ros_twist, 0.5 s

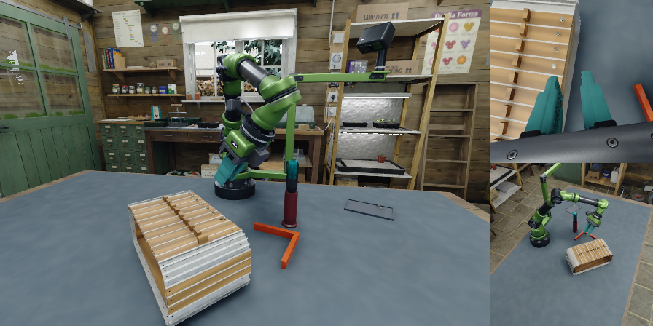R 389 68 204, -26 -54 -80, -90 44 0, 24. Camera 864 198 366, -95 -17 -26, -18 98 0

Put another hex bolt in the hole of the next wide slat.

twist: {linear: {x: -0.013, y: 0.006, z: -0.025}, angular: {x: 0.28, y: -0.26, z: -1.11}}
gripper: {position: 0.024}
